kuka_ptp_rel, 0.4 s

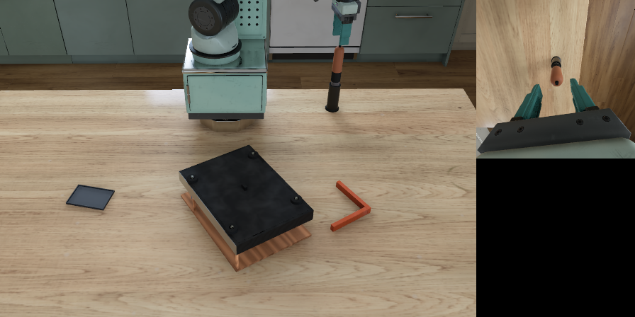R joints -62 23 40 120 -21 44 15, -41 362 276, 0 0 -100, -98 -17 0, 56. Camera 1460 63 1033, -77 -1 -64, -1 100 -1

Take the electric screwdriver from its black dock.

PTP_REL {A1 -5.00, A2 6.33, A3 -5.26, A4 2.03, A5 -6.71, A6 -7.44, A7 5.97}
GRIP(45.0)
